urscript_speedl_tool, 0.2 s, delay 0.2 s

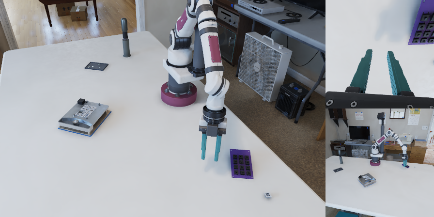R 151 647 629, -1 98 -19, 97 -3 -23, 30. Camera 721, 0 59 81, 100 0 0

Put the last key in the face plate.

speedl(in_tool([-0.098, 0.204, 0.030, -0.03, 0.02, -0.60]), a=5)
rq_move(159)
